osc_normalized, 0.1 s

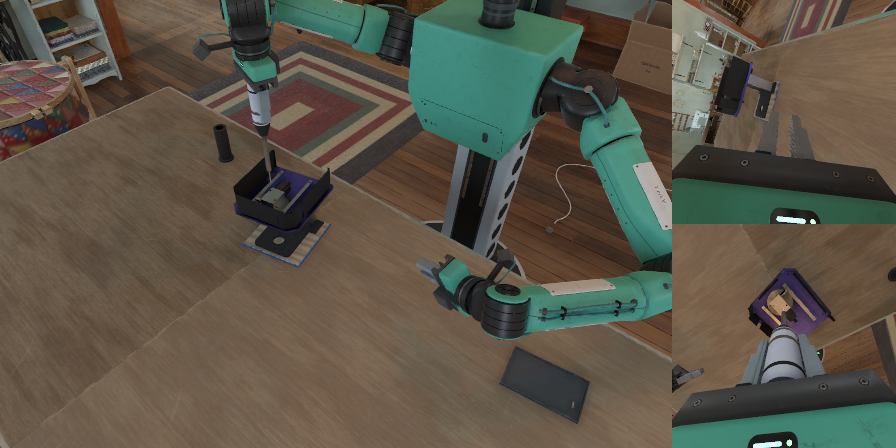R 572 -231 377, 0 0 -100, -35 -94 0, 36. L 521 163 143, -27 -88 -39, -20 45 -87, 15. Base. Camera 1095 444 883, -52 -48 -70, -66 75 -2

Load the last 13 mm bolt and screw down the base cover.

[-0.001, -0.006, -0.050, 0.000, 0.000, 0.000, 0.52, -0.006, 0.082, -0.015, 0.000, -0.166, -0.060, 0.80, 0.000, 0.000, 0.000]
